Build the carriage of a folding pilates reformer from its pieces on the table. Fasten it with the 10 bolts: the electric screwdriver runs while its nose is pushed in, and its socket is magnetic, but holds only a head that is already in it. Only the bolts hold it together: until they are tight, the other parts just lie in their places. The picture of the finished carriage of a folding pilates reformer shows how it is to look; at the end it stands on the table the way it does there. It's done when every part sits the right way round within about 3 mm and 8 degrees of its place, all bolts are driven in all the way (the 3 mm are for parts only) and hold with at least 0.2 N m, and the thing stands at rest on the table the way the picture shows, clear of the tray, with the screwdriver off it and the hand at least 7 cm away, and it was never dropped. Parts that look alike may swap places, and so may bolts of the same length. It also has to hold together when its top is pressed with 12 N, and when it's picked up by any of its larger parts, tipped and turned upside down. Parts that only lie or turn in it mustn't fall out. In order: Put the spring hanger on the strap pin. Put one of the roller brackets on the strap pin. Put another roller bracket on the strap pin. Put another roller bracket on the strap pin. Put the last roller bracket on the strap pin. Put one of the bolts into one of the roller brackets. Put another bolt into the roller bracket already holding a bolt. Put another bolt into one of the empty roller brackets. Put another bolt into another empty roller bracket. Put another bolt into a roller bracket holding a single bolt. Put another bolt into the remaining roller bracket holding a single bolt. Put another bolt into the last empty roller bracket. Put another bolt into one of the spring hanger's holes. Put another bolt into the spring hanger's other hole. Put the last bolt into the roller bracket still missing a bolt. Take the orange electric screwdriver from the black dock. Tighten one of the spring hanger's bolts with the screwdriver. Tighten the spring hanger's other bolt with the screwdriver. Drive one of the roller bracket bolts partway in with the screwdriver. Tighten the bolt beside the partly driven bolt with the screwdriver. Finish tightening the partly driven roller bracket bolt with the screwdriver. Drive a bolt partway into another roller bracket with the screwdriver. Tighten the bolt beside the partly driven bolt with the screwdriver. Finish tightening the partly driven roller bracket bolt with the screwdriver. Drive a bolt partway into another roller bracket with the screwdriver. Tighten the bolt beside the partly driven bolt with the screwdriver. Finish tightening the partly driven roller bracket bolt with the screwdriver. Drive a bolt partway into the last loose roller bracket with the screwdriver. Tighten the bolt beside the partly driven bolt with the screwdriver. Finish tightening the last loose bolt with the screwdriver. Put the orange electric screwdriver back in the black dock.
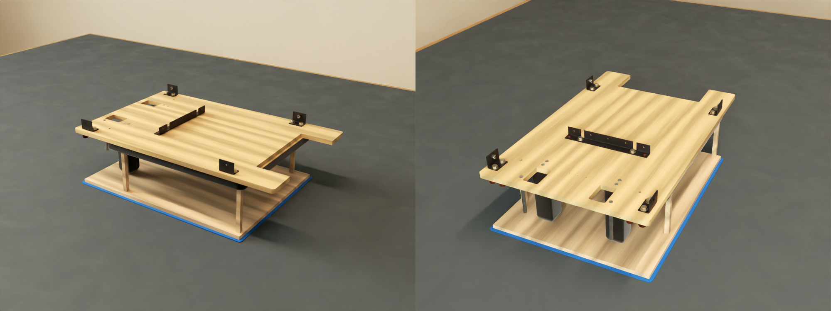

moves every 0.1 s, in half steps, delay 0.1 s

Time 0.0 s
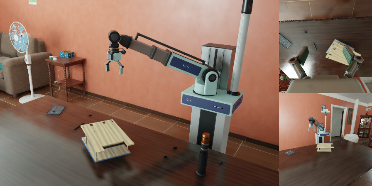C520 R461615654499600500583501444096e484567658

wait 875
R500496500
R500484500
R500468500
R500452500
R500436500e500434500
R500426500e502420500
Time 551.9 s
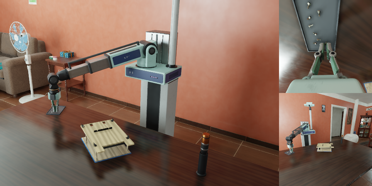C520 R356691678499600499599501515006e378628687

R500502500500376500500
R500506500500396500500
R500510500500426500500
R500512500500456500500
R500512500
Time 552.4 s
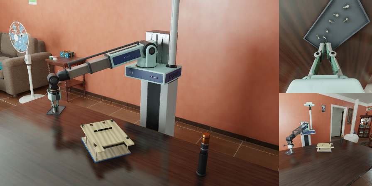C520 R356692678500600499569501572006e378629687

hold
hold
R500502500500500500514
R500502500500500500504
hold
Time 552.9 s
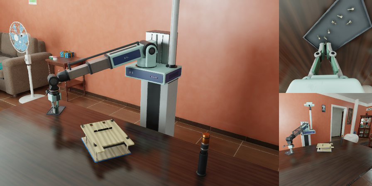C520 R356693678500600499566500575021e378630687

hold
hold
hold
R500498500
R500496500
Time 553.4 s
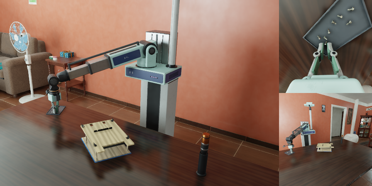C520 R356693678500600499566501575010e378630687

R500488500
R500478500
R500472500
R500472500
R500478500
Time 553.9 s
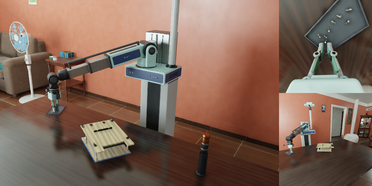C520 R356690678500600499566501575010e378628687

hold
R500494502
hold
hold
hold
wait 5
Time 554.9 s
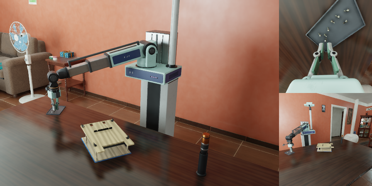C520 R356688678500600499566501575010e378625688

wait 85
R500498498502500502500
R500496498506502503500
R500492498511504506500
R500488498522506512500
R501486496533510519505
R501486494542512526500
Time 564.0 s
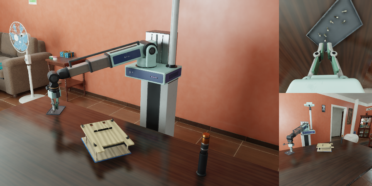C520 R356686678495599509569497573010e381624682

R501490496549514532500
R501494496554516537500
R501496494554516537500
R501500494552514538497
R499502494552514538500
